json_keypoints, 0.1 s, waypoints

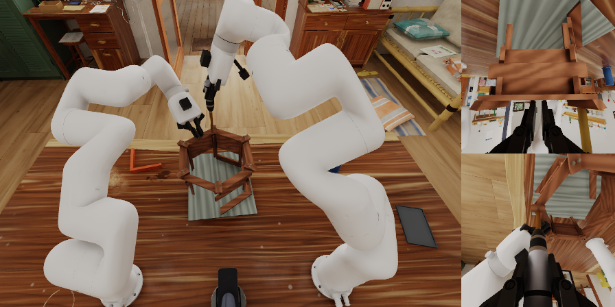R 559 42 365, -5 35 -93, -99 -17 -1, 29. L 533 102 200, -69 -47 -54, 56 -83 1, 10. Camera -84 -3 804, 64 -2 -77, -4 -100 0
{"right": {"points": [565.0, -0.4, 477.3, 583.1, 46.1, 365.4, 534.5, 37.7, 365.0]}, "left": {"points": [616.3, 158.9, 265.8, 541.5, 89.8, 200.6, 524.7, 115.0, 200.3]}}

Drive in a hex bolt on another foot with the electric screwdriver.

{"right": {"points": [565.6, 0.0, 471.5, 569.6, 43.8, 359.4, 549.6, 40.4, 359.2]}, "left": {"points": [615.2, 158.5, 259.9, 540.2, 90.4, 193.7, 523.2, 116.4, 193.5]}}
